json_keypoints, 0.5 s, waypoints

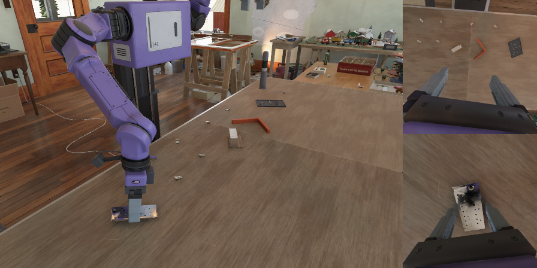R 535 -531 30, -4 -14 -99, -81 59 -5, 68. L 490 86 491, 0 0 -100, 0 100 0, 94. Base. Camera 1032 -851 524, -57 69 -45, 77 64 0
{"right": {"points": [539.9, -514.2, 148.2, 570.7, -557.4, 31.9, 499.6, -505.6, 27.2]}, "left": {"points": [489.9, 85.6, 611.1, 490.1, 142.6, 491.1, 490.0, 28.6, 491.0]}, "base": [0.0, 0.0, 0.000]}

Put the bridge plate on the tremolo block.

{"right": {"points": [539.1, -513.7, 132.9, 570.3, -557.0, 16.8, 499.2, -505.3, 11.8]}, "left": {"points": [489.7, 85.8, 611.0, 489.9, 142.8, 491.1, 489.6, 28.8, 491.0]}, "base": [0.1, 0.0, 0.000]}
